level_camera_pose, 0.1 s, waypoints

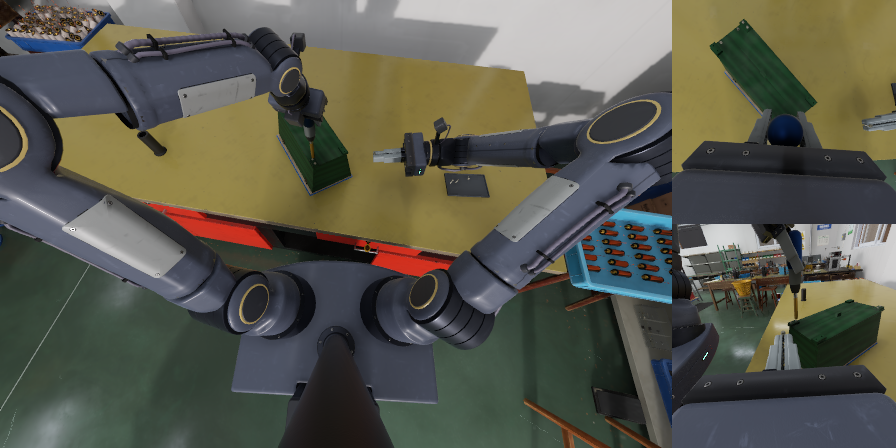R 115 500 414, -99 16 5, 5 0 100, 2. L -66 420 467, 14 88 46, 95 1 -30, 35. Base. Camera 1469, 0 92 39, 100 0 0
R529625353401516505505500600002 L484605367514588546595501470035 B500500500

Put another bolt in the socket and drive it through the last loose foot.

R529625353401516505505500600000 L492594364514588546595501470000
